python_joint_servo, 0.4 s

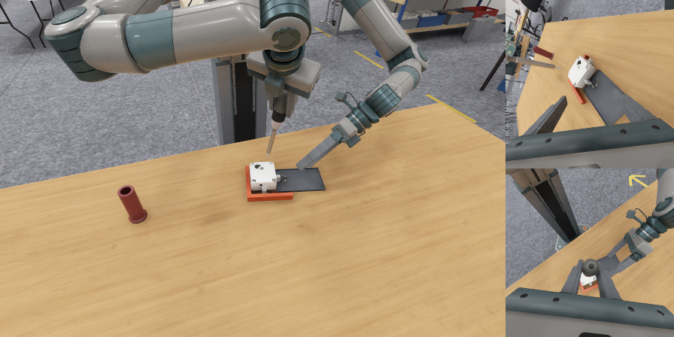R joints 77 31 -74 100 -68 97 119, 497 -74 269, -46 25 -85, 70 69 -17, 32. L joints 39 37 -60 107 81 -59 83, 508 15 73, -3 -73 -69, -56 58 -59, 112. Torso joints 755. Base. Camera 994 -313 589, -69 23 -69, 32 95 0
right.servo_j([1.349, 0.533, -1.291, 1.737, -1.190, 1.688, 2.082])
right.gripper.move(0.032)
left.servo_j([0.677, 0.639, -1.042, 1.865, 1.408, -1.022, 1.456])
left.gripper.move(0.112)
torso.move(0.755)
base.move(0.000, 0.000, 0.000)

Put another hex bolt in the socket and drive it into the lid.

right.servo_j([1.290, 0.561, -1.344, 1.806, -1.196, 1.687, 2.134])
right.gripper.move(0.023)
left.servo_j([0.692, 0.599, -1.026, 1.773, 1.511, -1.127, 1.932])
